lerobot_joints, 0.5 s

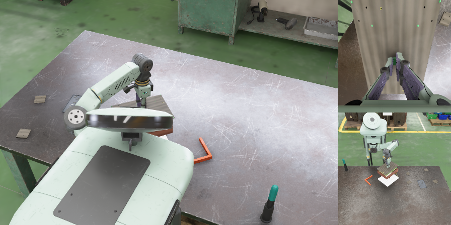R joints -84 112 73 103 65 104 -160, 612 214 247, -7 3 -100, 71 70 -2, 7. Torso joints 613. Base. Camera -524 -422 1448, 66 29 -69, 39 -92 -1
{"j1.pos": -83.9, "j2.pos": 112.1, "j3.pos": 73.4, "j4.pos": 103.4, "j5.pos": 64.8, "j6.pos": 104.1, "j7.pos": -159.6, "grip.pos": 6, "t1.pos": 612.7, "forward.pos": 0.0, "left.pos": 0.0, "turn_left.pos": 0.0}

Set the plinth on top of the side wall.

{"j1.pos": -83.7, "j2.pos": 111.9, "j3.pos": 73.5, "j4.pos": 103.7, "j5.pos": 64.9, "j6.pos": 103.7, "j7.pos": -160.0, "grip.pos": 6, "t1.pos": 612.9, "forward.pos": -0.2, "left.pos": 0.1, "turn_left.pos": 0.0}
